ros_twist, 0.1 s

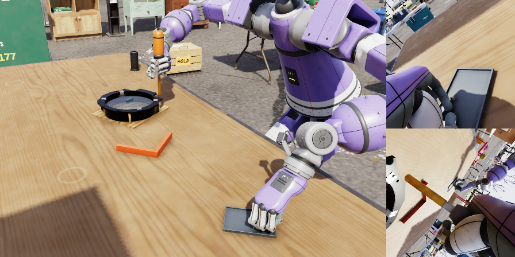R 498 -226 176, 93 33 -16, -36 91 -20, 0, tips 36 63 103, 20 36 71, 5 33 72, -9 29 68. L 503 411 3, 0 0 -100, -99 -13 0, 0, tips 18 -36 106, 19 -57 108, 7 -44 74, -10 -40 66. Base. Camera 944 815 531, -47 -76 -45, -86 51 2

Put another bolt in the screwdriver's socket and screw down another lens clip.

right_twist: {linear: {x: 0.000, y: 0.000, z: 0.000}, angular: {x: 0.00, y: 0.00, z: 0.00}}
right_gripper: {position: 0.000}
right_thumb: {thumb_x: 0.000, thumb_y: 0.000, thumb_z: 0.000}
right_index: {index_x: 0.000, index_y: 0.000, index_z: 0.000}
right_middle: {middle_x: 0.000, middle_y: 0.000, middle_z: 0.000}
right_ring: {ring_x: 0.000, ring_y: 0.000, ring_z: 0.000}
left_twist: {linear: {x: -0.002, y: -0.002, z: -0.005}, angular: {x: 0.00, y: 0.00, z: 0.00}}
left_gripper: {position: 0.000}
left_thumb: {thumb_x: 0.000, thumb_y: 0.000, thumb_z: 0.000}
left_index: {index_x: 0.000, index_y: 0.000, index_z: 0.000}
left_middle: {middle_x: 0.000, middle_y: 0.000, middle_z: 0.000}
left_ring: {ring_x: 0.000, ring_y: 0.000, ring_z: 0.000}
cmd_vel: {linear: {x: 0.000, y: 0.000}, angular: {z: 0.00}}
